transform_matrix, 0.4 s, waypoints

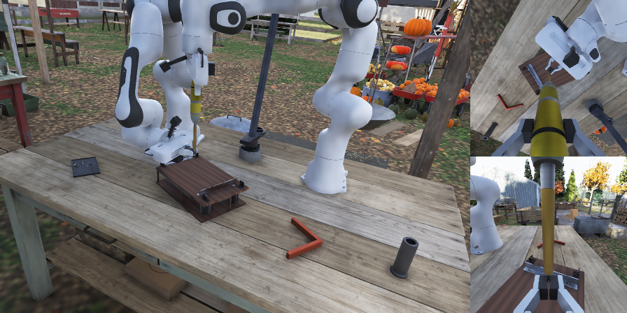R 437 -33 183, 0 100 -1, 100 0 0, 2. L 436 -23 399, 0 1 -100, -75 -66 0, 34. Camera 1263 511 648, -82 -38 -43, -45 89 8
right matrix: 0.002 1.000 0.005 0.437 0.006 -0.005 1.000 -0.033 1.000 -0.002 -0.006 0.183; gripper: 0.002
left matrix: 0.662 -0.749 0.000 0.436 -0.749 -0.662 0.007 -0.023 -0.006 -0.005 -1.000 0.399; gripper: 0.034

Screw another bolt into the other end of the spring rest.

right matrix: 0.001 1.000 0.004 0.437 0.003 -0.004 1.000 -0.033 1.000 -0.001 -0.003 0.190; gripper: 0.000
left matrix: 0.662 -0.749 0.002 0.436 -0.749 -0.662 0.014 -0.022 -0.009 -0.010 -1.000 0.398; gripper: 0.000
